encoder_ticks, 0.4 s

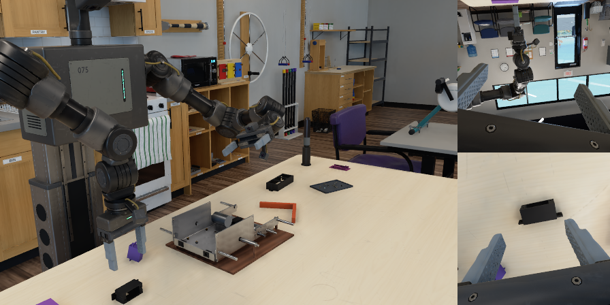R joints 101 27 -133 111 -48 -3 -11, 465 -223 106, 0 6 -100, 0 -100 -6, 76. L joints 25 47 -12 104 -67 31 25, 481 223 274, 12 -98 -17, 95 6 30, 110. Torso joints 772. Base. Camera 1217 -821 602, -58 77 -26, 80 60 -2
3192,2358,529,3314,1506,2012,1919,76,2331,2588,1908,3227,1287,2401,2328,110,772,0,0,2048

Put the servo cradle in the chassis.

3193,2358,529,3314,1506,2012,1919,76,2520,2461,1678,3145,1309,2418,2127,110,772,0,0,2048
